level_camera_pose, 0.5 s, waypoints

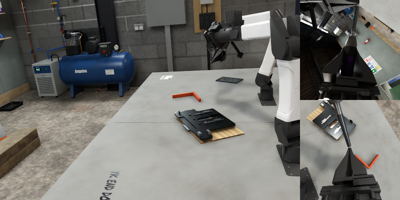R 280 313 1439, -53 70 -48, -82 -29 49, 2. L 259 217 1347, -52 13 84, -68 54 -50, 31. Camera 540, -3 32 95, 100 10 0
R570578610447570452418471549002 L565554587448513584432554450031

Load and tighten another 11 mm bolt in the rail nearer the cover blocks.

R570579610447571453418471549000 L565554587448514585432553450021
